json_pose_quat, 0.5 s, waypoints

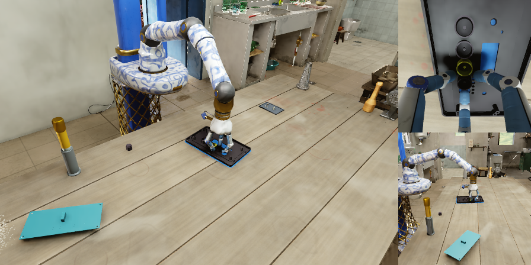R 662 -81 22, 0 0 -100, 39 92 0, 33, tips 0 -25 146, 21 13 146, -22 13 146. Base. Camera 1225 -725 679, -60 56 -57, 66 75 4
{"arm": {"position": [0.662, -0.081, 0.022], "rotation": [0.002, -0.198, -0.980, -0.002], "gripper": 0.033, "thumb": [0.000, -0.025, 0.146], "index": [0.021, 0.013, 0.146], "middle": [-0.022, 0.013, 0.146]}, "base": [0.000, 0.000, 0.000]}

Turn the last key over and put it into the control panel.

{"arm": {"position": [0.663, -0.081, 0.035], "gripper": 0.035, "index": [0.022, 0.013, 0.147], "middle": [-0.023, 0.013, 0.147]}}
